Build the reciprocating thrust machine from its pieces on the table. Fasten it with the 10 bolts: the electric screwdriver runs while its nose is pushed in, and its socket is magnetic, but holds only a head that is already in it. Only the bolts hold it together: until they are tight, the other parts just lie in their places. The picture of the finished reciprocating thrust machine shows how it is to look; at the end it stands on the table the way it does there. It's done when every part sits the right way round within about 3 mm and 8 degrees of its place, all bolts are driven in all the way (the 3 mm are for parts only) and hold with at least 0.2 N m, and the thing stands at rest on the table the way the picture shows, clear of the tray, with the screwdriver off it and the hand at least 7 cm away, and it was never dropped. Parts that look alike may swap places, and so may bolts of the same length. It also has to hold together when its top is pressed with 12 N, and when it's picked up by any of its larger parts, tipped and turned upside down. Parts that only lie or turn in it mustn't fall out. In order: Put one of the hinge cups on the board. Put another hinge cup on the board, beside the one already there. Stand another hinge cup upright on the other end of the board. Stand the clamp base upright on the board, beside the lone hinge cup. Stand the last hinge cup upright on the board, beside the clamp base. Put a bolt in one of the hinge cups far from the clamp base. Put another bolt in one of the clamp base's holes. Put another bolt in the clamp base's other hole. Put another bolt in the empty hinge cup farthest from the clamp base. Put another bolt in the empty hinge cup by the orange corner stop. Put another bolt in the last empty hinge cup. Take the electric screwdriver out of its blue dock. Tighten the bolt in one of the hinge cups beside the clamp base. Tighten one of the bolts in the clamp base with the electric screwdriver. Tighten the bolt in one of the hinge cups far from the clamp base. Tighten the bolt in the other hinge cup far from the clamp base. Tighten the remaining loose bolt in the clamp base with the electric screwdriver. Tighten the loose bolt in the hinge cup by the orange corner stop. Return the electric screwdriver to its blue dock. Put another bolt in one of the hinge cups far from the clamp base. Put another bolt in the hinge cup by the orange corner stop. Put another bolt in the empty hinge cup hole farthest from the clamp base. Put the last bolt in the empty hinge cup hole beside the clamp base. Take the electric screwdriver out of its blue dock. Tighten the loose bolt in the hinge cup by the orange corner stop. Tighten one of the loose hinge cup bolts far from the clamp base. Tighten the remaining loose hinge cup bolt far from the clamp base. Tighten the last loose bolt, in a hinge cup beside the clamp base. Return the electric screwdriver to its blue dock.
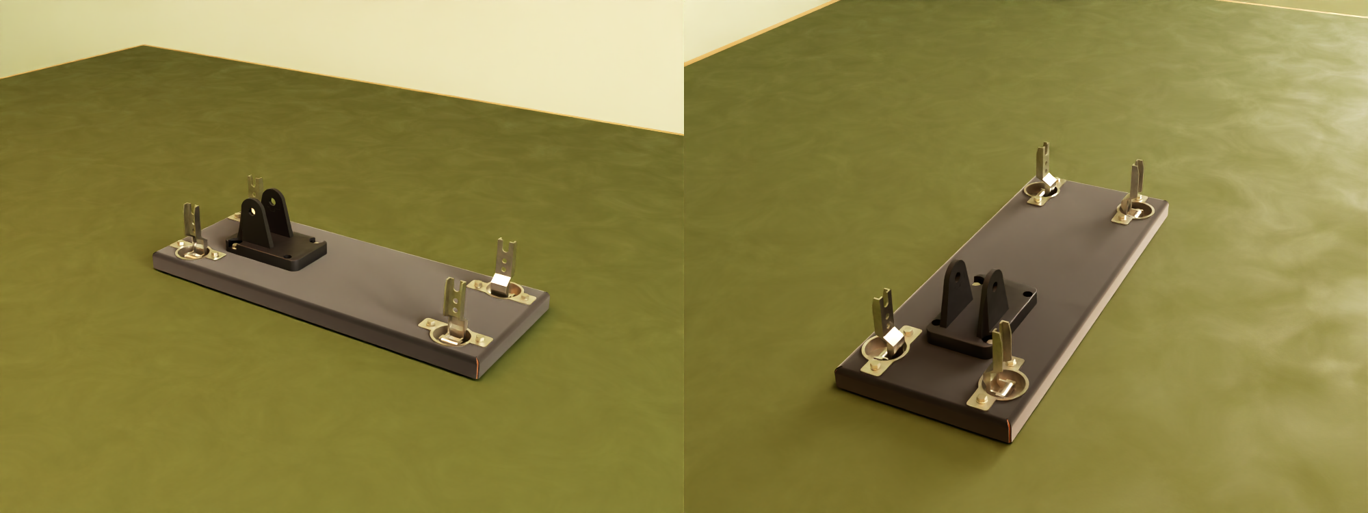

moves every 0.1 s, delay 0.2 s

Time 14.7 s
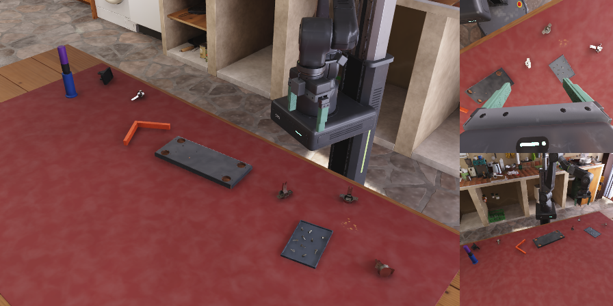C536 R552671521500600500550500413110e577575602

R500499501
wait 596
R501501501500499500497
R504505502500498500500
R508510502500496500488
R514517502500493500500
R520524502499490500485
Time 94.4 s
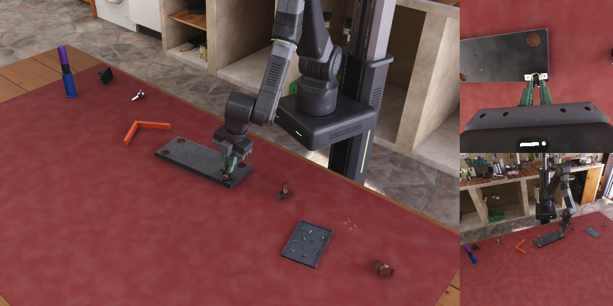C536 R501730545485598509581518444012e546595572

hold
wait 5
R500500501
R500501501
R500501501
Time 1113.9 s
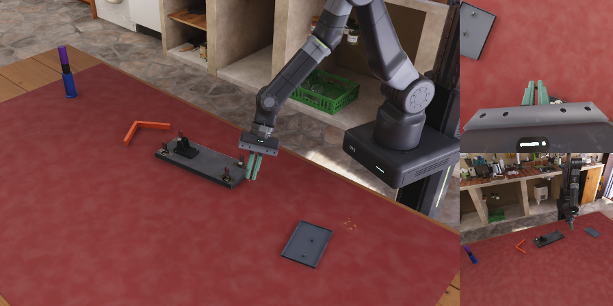C536 R515723527477590463403478507006e580591555

R461498532516494500500
R461498532516494499500
R461498533516494499500
R461497533515494499500
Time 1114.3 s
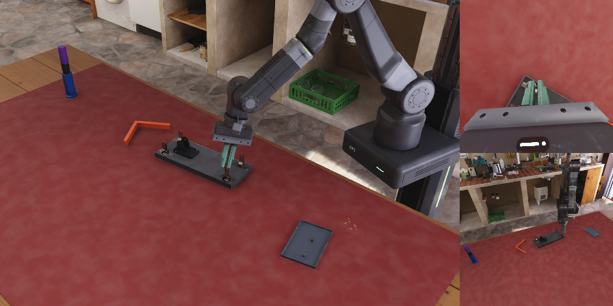C536 R495722543481597485402480492006e570598556

R462497533515494498500
R462497533516494498500
R461497531515494498500
R461498531515494497500
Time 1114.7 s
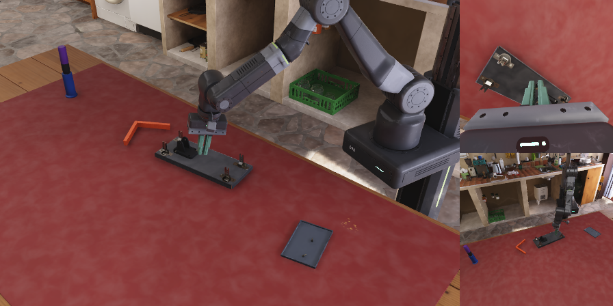C536 R480721556484599503403485481006e563604557

R463500531515494497500
R468503527513495497500
R474506523510496498500
R481512516507497499500
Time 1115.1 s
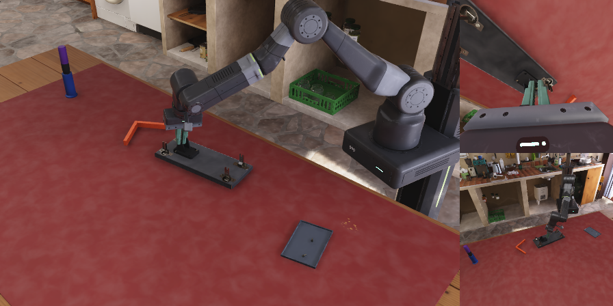C536 R462720569487596523405495470006e552617558

R488517511505498499500
R494519507
R498517504
R501512502
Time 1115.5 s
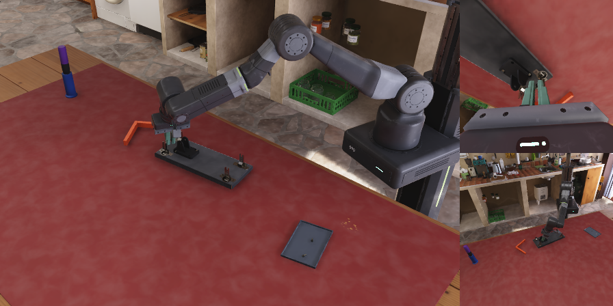C536 R454727576489594532406500466006e544629559

R501507501
R501503500
hold
hold
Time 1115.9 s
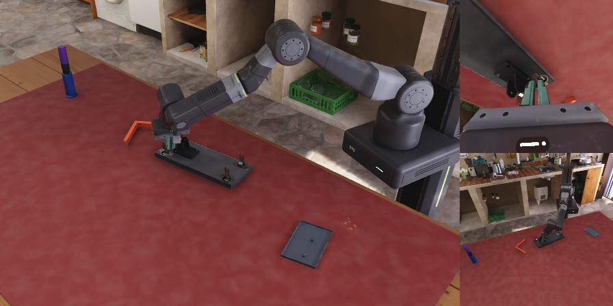C536 R454732577489594532406500466006e542633559

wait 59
R501500500502500501500
R501502500504500502500
R502504499507500503500
R502505500511500504500
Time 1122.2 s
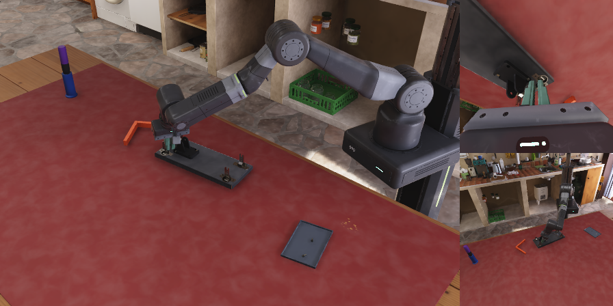C536 R454732577488594533406500466006e542633559

R502506499511500505500
R501507499508499504500
R501506500504499502500
R501505500
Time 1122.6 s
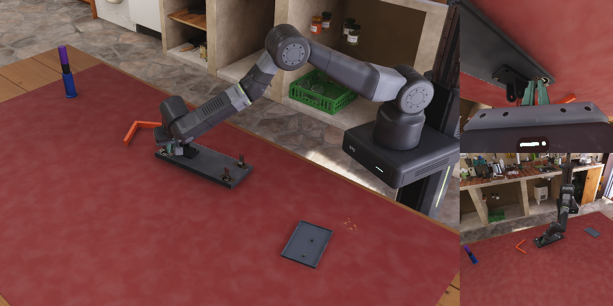C536 R454735577483588545406500466006e542635555

R502503500
R501502500
R501501500
hold
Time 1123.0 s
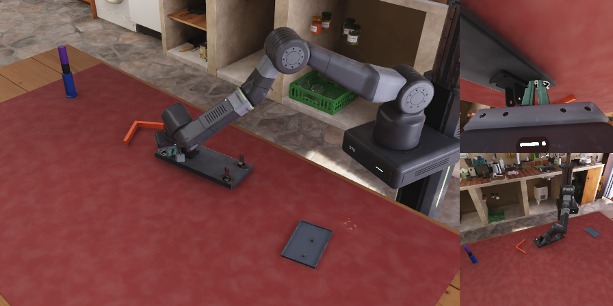C536 R454737577482586548406500465006e542637554

R501500500
R501499499
hold
R502499499
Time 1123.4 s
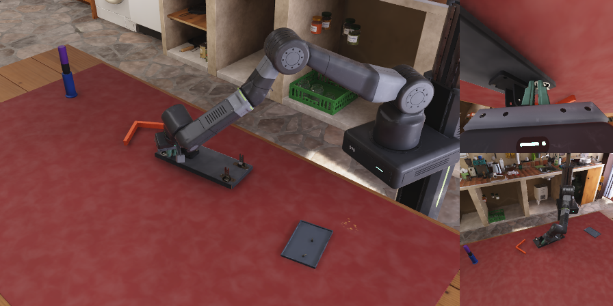C536 R454738577482586548406500465006e541637554

R502499499
R501499498
R501499499499501499500
R501500499496500498500
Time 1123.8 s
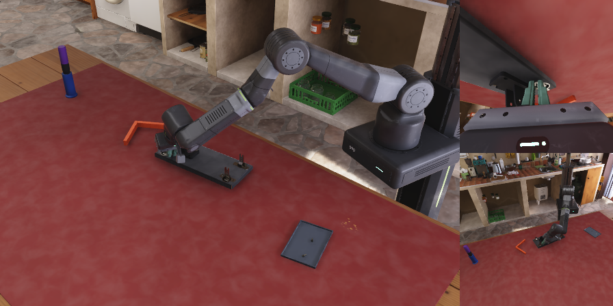C536 R455738576482586548406500465006e541637554

R501500500493500498500
R501500501492500498500
R501501502492500497500
R501501502493500497500
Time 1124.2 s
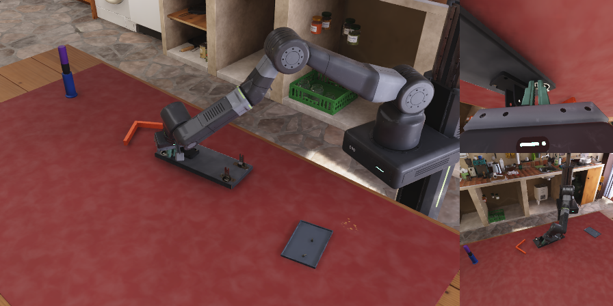C536 R455738576484589543406500465006e541637555

R501502501495500498500
R501501500497500499500
R501499500498500499500
hold
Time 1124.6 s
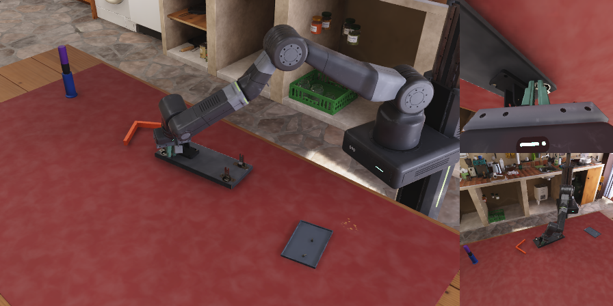C536 R455739577487593534406500465006e541636558

hold
R501499500
hold
hold
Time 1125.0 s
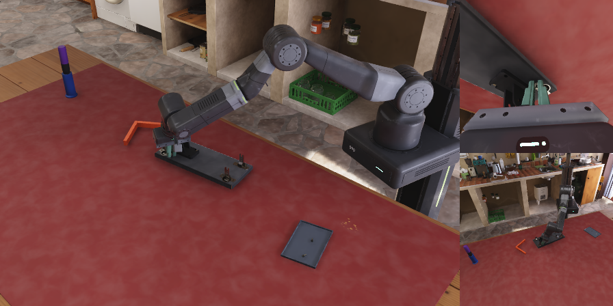C536 R455739577488594532406500465006e541636558

hold
hold
hold
R501498500
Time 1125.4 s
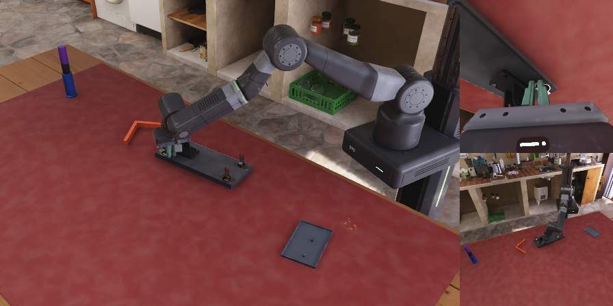C536 R455739577488594532406500465006e541636558

R501498500500500501515
R501498500500500501504
hold
R501497500
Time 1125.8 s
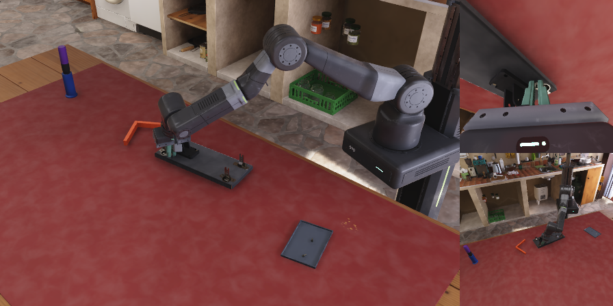C536 R454739577488594532406500465006e541636559

R501495499
R502491498
R502487498
R502481497
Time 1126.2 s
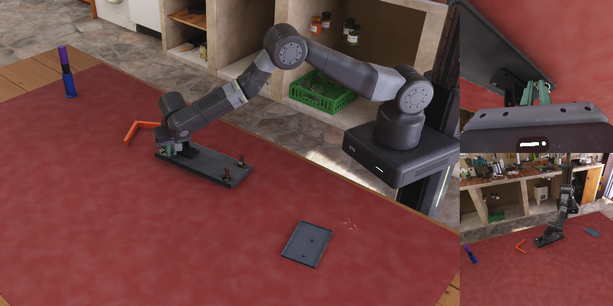C536 R454738577487594532406499465010e541635559

R502478496
R503482497
R502488498
R502493499
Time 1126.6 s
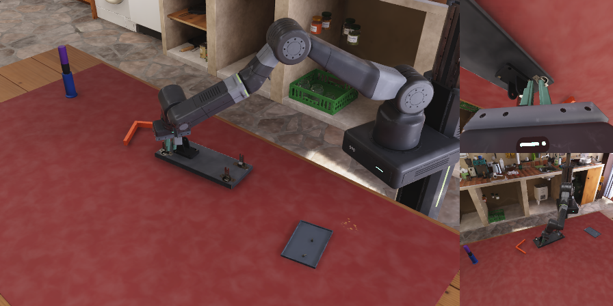C536 R455730575487594532406499465010e543631558

hold
R501499500
hold
hold
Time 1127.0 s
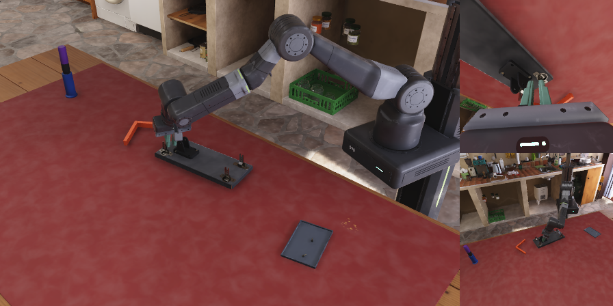C536 R455727575487594532406499465010e544629558

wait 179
R503499498500499499500
R507499495500497498500
R513499489500492497500
R520499482500487496500
